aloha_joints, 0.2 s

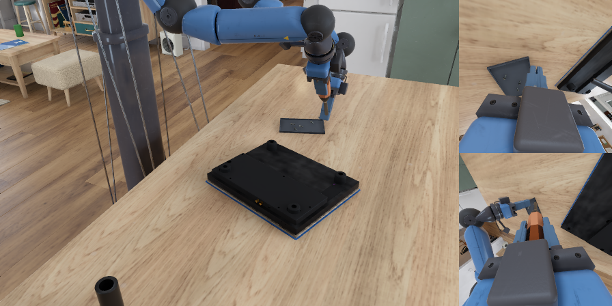R joints -19 27 67 34 -89 8, 550 76 240, -10 56 -82, 16 -81 -57, 31. L joints 15 17 54 22 -78 -11, 497 243 63, 0 -39 -92, 18 -91 38, 2. Torso joints 840. Base. Camera 923 -855 638, -51 69 -52, 82 58 -4
[0.262, 0.295, 0.944, 0.380, -1.365, -0.185, 0.02, -0.328, 0.479, 1.161, 0.596, -1.546, 0.147, 0.33, 0.840, 0.000, 0.000, 0.000]

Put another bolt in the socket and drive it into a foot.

[0.291, 0.324, 0.878, 0.463, -1.348, 0.123, 0.00, -0.337, 0.519, 1.071, 0.646, -1.488, 0.136, 0.00, 0.840, 0.000, 0.000, 0.000]
